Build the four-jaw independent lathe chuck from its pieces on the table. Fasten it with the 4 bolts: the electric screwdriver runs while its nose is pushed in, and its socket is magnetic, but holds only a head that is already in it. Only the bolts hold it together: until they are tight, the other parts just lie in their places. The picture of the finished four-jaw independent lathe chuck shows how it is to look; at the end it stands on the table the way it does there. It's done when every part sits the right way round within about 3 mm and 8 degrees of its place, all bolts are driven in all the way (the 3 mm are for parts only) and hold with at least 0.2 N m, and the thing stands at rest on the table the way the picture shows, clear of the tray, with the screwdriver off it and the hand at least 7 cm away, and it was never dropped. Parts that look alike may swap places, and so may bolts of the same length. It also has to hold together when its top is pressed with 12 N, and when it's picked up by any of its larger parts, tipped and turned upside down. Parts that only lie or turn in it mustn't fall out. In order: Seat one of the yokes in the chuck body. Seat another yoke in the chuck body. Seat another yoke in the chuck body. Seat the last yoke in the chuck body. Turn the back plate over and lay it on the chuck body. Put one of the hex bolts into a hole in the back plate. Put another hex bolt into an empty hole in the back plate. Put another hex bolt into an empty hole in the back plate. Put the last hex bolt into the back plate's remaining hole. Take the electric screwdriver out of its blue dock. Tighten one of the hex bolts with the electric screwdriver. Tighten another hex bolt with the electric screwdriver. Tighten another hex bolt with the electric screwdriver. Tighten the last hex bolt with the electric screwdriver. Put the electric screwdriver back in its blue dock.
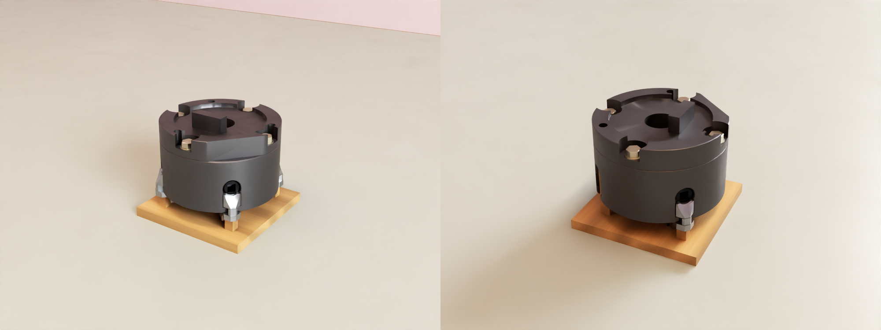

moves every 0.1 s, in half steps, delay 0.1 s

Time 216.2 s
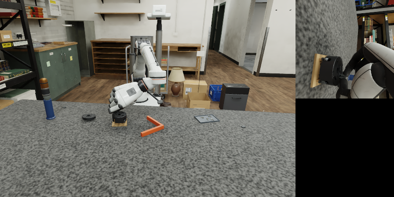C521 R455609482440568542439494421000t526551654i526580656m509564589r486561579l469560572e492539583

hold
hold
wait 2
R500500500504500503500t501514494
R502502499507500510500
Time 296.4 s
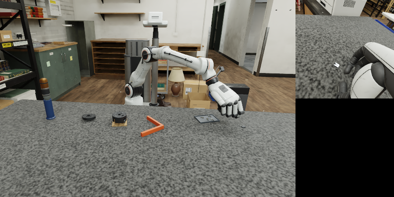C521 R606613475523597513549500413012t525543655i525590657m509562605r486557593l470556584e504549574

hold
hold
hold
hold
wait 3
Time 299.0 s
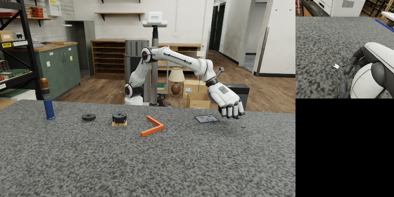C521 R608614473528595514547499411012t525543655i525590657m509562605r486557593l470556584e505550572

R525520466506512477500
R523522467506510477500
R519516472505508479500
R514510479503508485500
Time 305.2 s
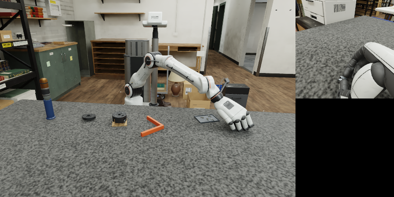C521 R622624466550585516536496407000t524550654i526579657m509562600r486557589l471556581e510556565

R497478499m500500496r500501496
R496474500m500500496r500501496l500501497
R496474502i501494497m500500496r500501496l500501497
R499476503m500500496r500501496l500501497
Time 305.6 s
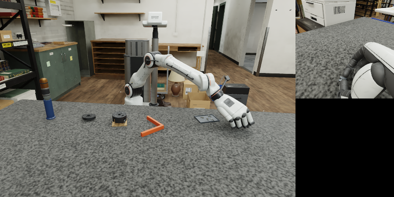C521 R622620465550585515536495407000t524550655i526579657m509562596r486558585l471557577e509556566

R499480503m500500496r500501496l500501497
R499488503m500501496l500501497
R499494503t502507496r499502498l499501498
Rm500502498l499501499
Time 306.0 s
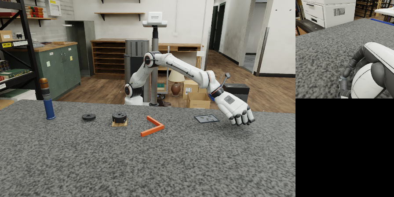C521 R622617466550585515536495407000t524550655i526579657m509563590r486559580l470559573e509556566

Rr499502499
hold
Rr500501499
hold
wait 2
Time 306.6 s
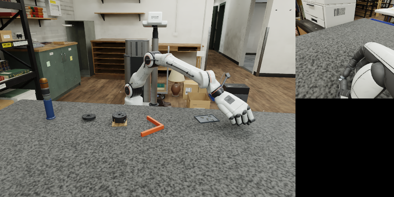C521 R622617466550585515536495407001t525550655i526579657m509564589r485561579l469559572e509556566

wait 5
R496496502
R486496503501500502500
R472494503501502506500
R452490503503504510500
R433484502503506514500
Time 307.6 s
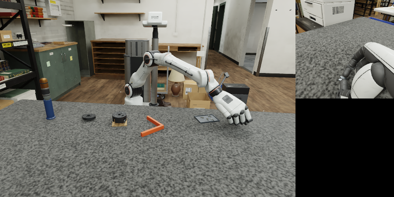C521 R618617466548587516536497407001t525550655i526579657m509564589r485561579l469559572e508554567

R417482501503508519500
R406478502503508523500
R399478506504510525500
R394478509504512525500
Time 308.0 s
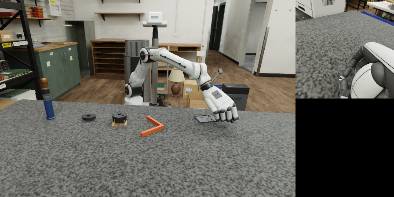C521 R596613466535592515528504404001t525550655i526579657m509564589r485561579l469559572e500548573

R394478509504512525500
R395478506502512526500
R395478504503514528500
R399478502505514527500
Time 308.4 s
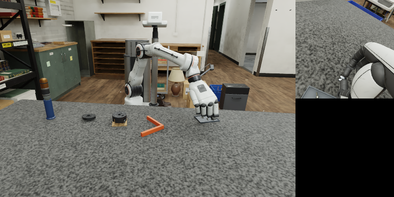C521 R573609467521597513517510402001t525550655i526579657m509564589r485561579l469559572e494543578

R400480499503516528500
R402480498502516526500
R400482503502516526500
R396482508505518527500
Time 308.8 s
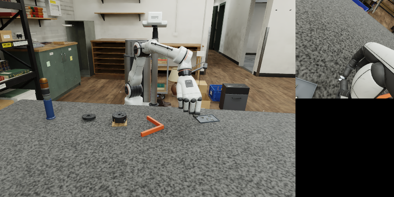C521 R550606466506599513502513401001t525550655i526579657m509564589r485561579l469559572e490541581

R399484511505518527500
R400484508503520528500
R398486509503520528500
R396488510505520527500
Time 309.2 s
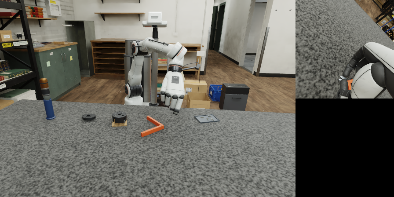C521 R528603468490598516485514402001t525550655i526579657m509564589r485561579l469559572e487539584

R396490510507520526500
R401492510507522526500
R402494507505522527500
R401496505507522526500
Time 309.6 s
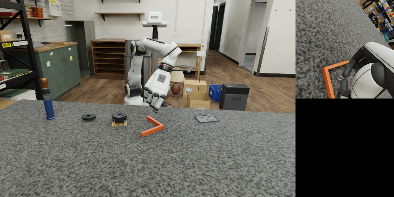C521 R505601470477595522467513406001t525550655i526579657m509564589r485561579l469559572e485539584

R397498507507522526500
R394500509507522526500
R393502512510524527500
R398506513511522526500
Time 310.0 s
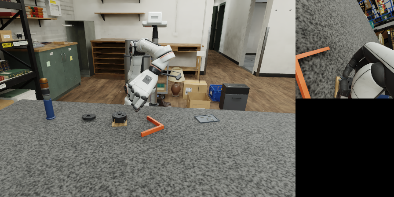C521 R482601472466589531449510414001t525550655i526579657m509564589r485561579l469559572e483540581

R411510511510520522500
R422510512509518520500
R444508509507512517500
R464506508506508511500
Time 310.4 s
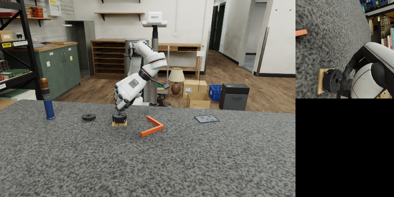C521 R465603474459582541438507422001t525550655i526579657m509564589r485561579l469559572e482541577

R480502506503504505500
hold
Rt500507497
hold
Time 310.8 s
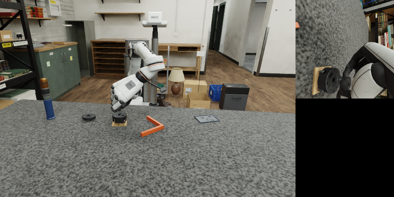C521 R463603475458580542436507423001t525550655i526579657m509564589r485561579l469559572e482542576

hold
Rt501507497
hold
hold
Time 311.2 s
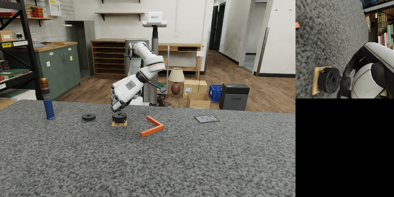C521 R463603475458580542436507423001t524550655i526579657m509564589r485561579l469559572e482542576

hold
hold
R499498503501500502500
R501500502502500504500
R502502499506500506500
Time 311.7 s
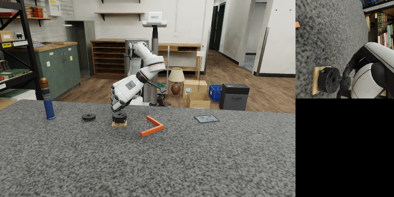C521 R463603475457579543436507423001t524550655i526579657m509564589r485561579l469559572e482542575

R504504498511500512500
R505508497514500518500
R509508495518500520500
R509510495521500523500
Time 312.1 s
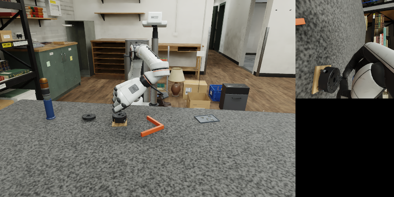C521 R464604474448569550435507424001t524550655i526579657m509564589r485561579l469559572e486546569

R511512494519500524500
R507512496518500520500
R505510497514500513500
R502510499509500509500
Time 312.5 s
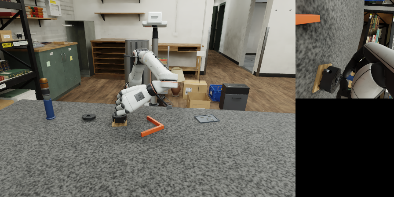C521 R466606473439555558435507425001t524550655i526579657m509564589r485561579l469559572e491552561

R501508502
R499506503502500504500
hold
hold
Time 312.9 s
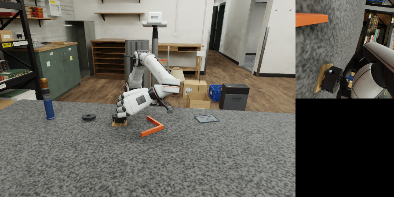C521 R466607473437551559434506425001t524550655i526579657m509564589r485561579l469559572e491553559

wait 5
R499500503
R499502503
R500502500
R500502500
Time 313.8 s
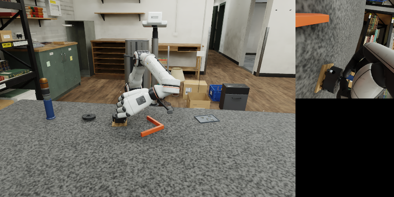C521 R466608473438551559434506425001t524550655i526579657m509564589r485561579l469559572e491553559

R501502502
R501502502
R498498501
hold
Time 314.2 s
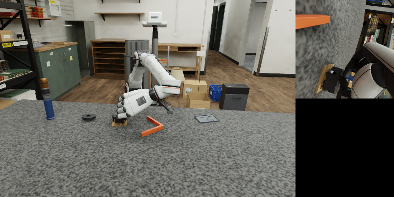C521 R466608473437552559434506425001t524550655i526579657m509564589r485561579l469559572e492554559

hold
hold
hold
R499498503
hold
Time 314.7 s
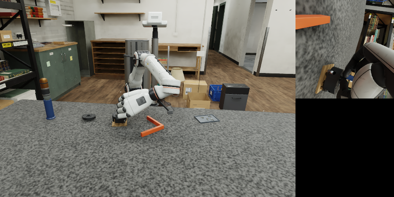C521 R466608473438551559434506425001t524550655i526579657m509564589r485561579l469559572e492554559

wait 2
Rt501504498i501497498
Rt501500500i500499500
Rt500499500i500501500
Rt500498500i500502500
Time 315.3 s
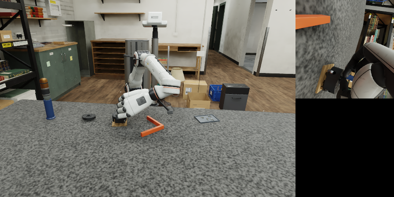C521 R466608473438551559434506425001t525550655i526579658m509564589r485561579l469559572e492554559

Rt500497500i500503500
Rt500499500i500504500m500498506r500499502l500500503
Rt500502500m500499508r500497509l500499505
Rm500499508r500498506l502496506
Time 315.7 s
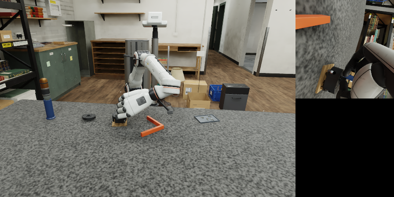C521 R466608473438551559434506425004t525548655i526583657m509563592r486560581l469559574e492554559

Rt500497500i499505499m499500509r501496506l501497507
Ri499505499m499499507r501498505l500500504
Rm500500503l500501504
Rm500500503r500500503l500500503
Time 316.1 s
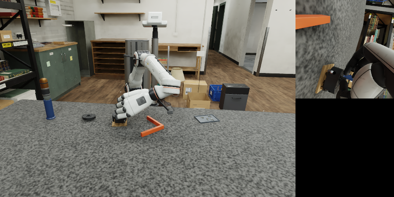C521 R466608473438552559434506425008t525546655i525588657m509562603r487556590l469557581e492554559

Rr499501503l501499503
hold
R499498503496500497500m500500501
R497498504492500493500
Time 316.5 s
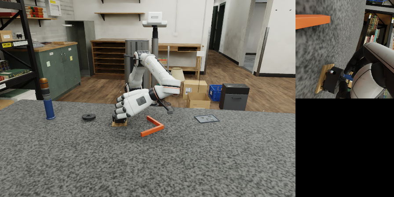C521 R466608473438552559434506425009t525545655i525589657m509562605r486557593l470556585e492553559

R496496505485500490500
R495496507479500486500
R494494510474498485500
R492494511473498483500
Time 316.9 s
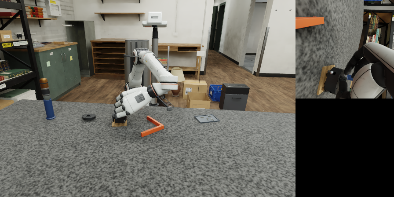C521 R466609474442563552435502424009t525545655i525589657m509562605r486557593l470556585e488547567

R494494510473500483500
R494494510474500485500
R496496509476498485500
R495496507480498488500
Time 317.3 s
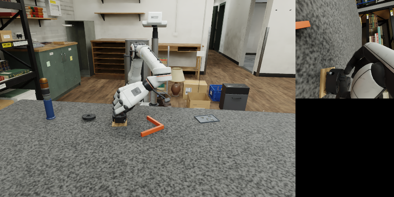C521 R465609475451578538435496424009t525545655i525589657m509562605r486557593l470556585e484541578

R496496505487500493500
hold
R499500503499500498500
hold
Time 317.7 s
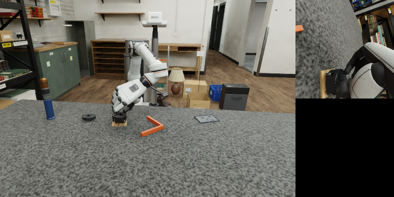C521 R465609475454583531435493424009t525545655i525589657m509562605r486557593l470556585e482540581

hold
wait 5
Rt500504500i500496500
Rt500505500i501495500
hold
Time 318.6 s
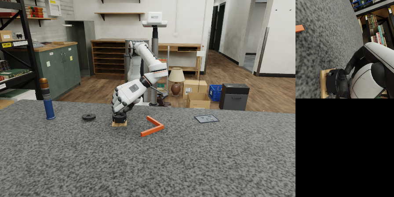C521 R465609475454583531435493424005t525548655i525586657m509562605r486557593l470556585e482540581

Rt500503500i501495500
Rt500502500i500495500
Rt500502500i500498500
Rt500502498i500497498m500500499l500500499
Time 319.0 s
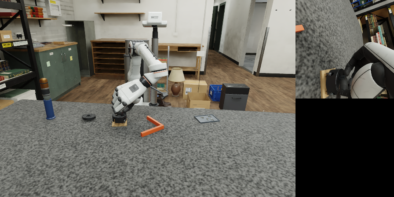C521 R465609475454583531435493424001t525550655i526582657m509562605r486557593l470556585e482540581

Rt501508495i502491495m500500496r500501496l500500497
Rt502513493i503486492m500500495r500500496l501500496
Rm500500495r500500496l501501496
Rt502514494i502486493m500500496r500500496l501501496
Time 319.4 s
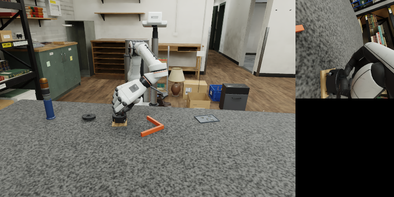C521 R465609475454583531435493424000t525551653i527581656m509562600r486557589l470556581e482540581

Rm500500496r500501496
Rm500500496r500501496l501501497
Rm500500496r500501496l500501497
Rm500500496r500501496l500501497
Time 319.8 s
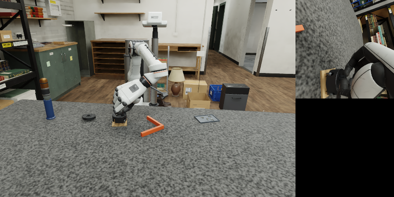C521 R465609475454583531435493424000t525551654i527580656m509562595r486558585l470558577e482540581

Rm500500496r500501496l500501497
Rm500501496l500501497
Rm500501497r499502498
Rm500502498r499502498
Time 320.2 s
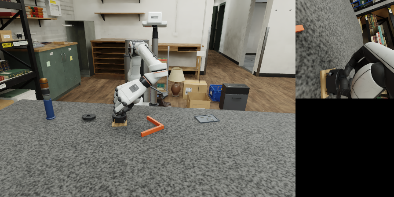C521 R465609475454583531435493424000t525551654i527580656m509563591r486559581l469559573e482540581

R500498500503500505500m500501499
R502496499507500510500r500502499
R501498497511502517500r500501499
R501496497517502523500
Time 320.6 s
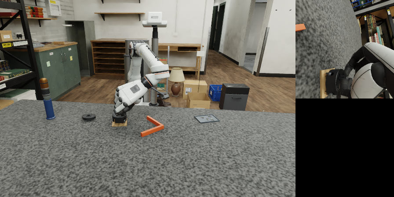C521 R465608475449578535435492424000t525551654i527580656m509564589r486561579l469559572e484541577

R504500495520500525500
R504502495520500525500
R503502496518500522500
R504502498516500517500
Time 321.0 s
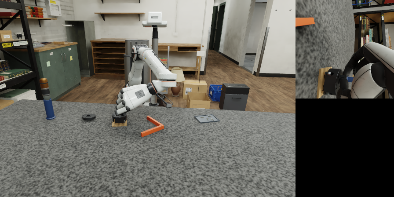C521 R465608474436562545437491423000t525551654i527580656m509564589r486561579l469559572e489547568

R503500501509500509500
hold
hold
hold
hold
